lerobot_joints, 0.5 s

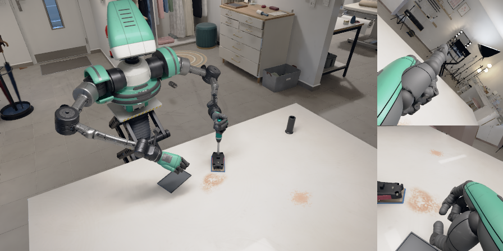R joints 97 50 -108 97 104 -18 17, 559 -65 877, -9 50 -86, 90 42 15, 4, tips 18 33 107, 18 61 108, 7 43 74, -10 40 66, -22 39 59. L joints 39 64 -50 115 119 12 32, 561 122 1008, 34 -94 0, -94 -34 -5, 0, tips 66 -94 80, 22 -35 63, 5 -34 67, -11 -28 57, -27 -36 69. Torso joints 230. Base. Camera 1316 -553 1738, -67 47 -58, 60 80 -4
{"right_j1.pos": 96.6, "right_j2.pos": 49.7, "right_j3.pos": -108.5, "right_j4.pos": 96.7, "right_j5.pos": 104.2, "right_j6.pos": -18.1, "right_j7.pos": 16.9, "right_grip.pos": 4, "right_thumb_x.pos": 17.9, "right_thumb_y.pos": 33.3, "right_thumb_z.pos": 106.9, "right_index_x.pos": 18.0, "right_index_y.pos": 60.6, "right_index_z.pos": 107.9, "right_middle_x.pos": 6.5, "right_middle_y.pos": 43.3, "right_middle_z.pos": 73.9, "right_ring_x.pos": -10.0, "right_ring_y.pos": 40.5, "right_ring_z.pos": 65.6, "right_little_x.pos": -21.7, "right_little_y.pos": 39.0, "right_little_z.pos": 59.3, "left_j1.pos": 38.6, "left_j2.pos": 63.8, "left_j3.pos": -50.0, "left_j4.pos": 114.6, "left_j5.pos": 119.1, "left_j6.pos": 11.9, "left_j7.pos": 31.8, "left_grip.pos": 0, "left_thumb_x.pos": 66.0, "left_thumb_y.pos": -94.4, "left_thumb_z.pos": 79.6, "left_index_x.pos": 22.2, "left_index_y.pos": -35.2, "left_index_z.pos": 63.3, "left_middle_x.pos": 4.8, "left_middle_y.pos": -34.4, "left_middle_z.pos": 66.7, "left_ring_x.pos": -10.9, "left_ring_y.pos": -27.9, "left_ring_z.pos": 56.8, "left_little_x.pos": -27.1, "left_little_y.pos": -36.1, "left_little_z.pos": 68.6, "t1.pos": 230.2, "forward.pos": 0.0, "left.pos": 0.0, "turn_left.pos": 0.0}

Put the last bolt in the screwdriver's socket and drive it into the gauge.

{"right_j1.pos": 96.6, "right_j2.pos": 49.6, "right_j3.pos": -108.5, "right_j4.pos": 96.5, "right_j5.pos": 104.2, "right_j6.pos": -18.1, "right_j7.pos": 16.9, "right_grip.pos": 4, "right_thumb_x.pos": 17.9, "right_thumb_y.pos": 33.3, "right_thumb_z.pos": 106.9, "right_index_x.pos": 17.8, "right_index_y.pos": 60.6, "right_index_z.pos": 107.8, "right_middle_x.pos": 6.5, "right_middle_y.pos": 44.0, "right_middle_z.pos": 73.7, "right_ring_x.pos": -10.0, "right_ring_y.pos": 40.5, "right_ring_z.pos": 65.7, "right_little_x.pos": -21.5, "right_little_y.pos": 38.9, "right_little_z.pos": 59.3, "left_j1.pos": 37.3, "left_j2.pos": 63.1, "left_j3.pos": -49.0, "left_j4.pos": 114.1, "left_j5.pos": 117.4, "left_j6.pos": 11.5, "left_j7.pos": 33.0, "left_grip.pos": 0, "left_thumb_x.pos": 64.2, "left_thumb_y.pos": -95.3, "left_thumb_z.pos": 79.8, "left_index_x.pos": 22.0, "left_index_y.pos": -37.8, "left_index_z.pos": 60.6, "left_middle_x.pos": 4.9, "left_middle_y.pos": -37.1, "left_middle_z.pos": 62.2, "left_ring_x.pos": -11.1, "left_ring_y.pos": -30.9, "left_ring_z.pos": 53.0, "left_little_x.pos": -27.2, "left_little_y.pos": -36.4, "left_little_z.pos": 67.3, "t1.pos": 230.0, "forward.pos": 0.0, "left.pos": 0.0, "turn_left.pos": 0.0}
